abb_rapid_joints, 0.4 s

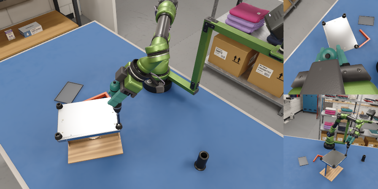R joints -51 20 -17 71 -62 99 50, 438 190 354, 46 -41 -79, -66 -75 0, 36. Camera 737 625 913, -49 -49 -72, -72 70 1
MoveAbsJ [-51.4,19.7,-16.6,71.3,-62.1,98.5,49.6], vmax, fine, tool0;
g_MoveTo 36.4;

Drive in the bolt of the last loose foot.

MoveAbsJ [-51.1,18.7,-15.9,73.2,-61.3,95.8,50.0], vmax, fine, tool0;
g_MoveTo 0.0;
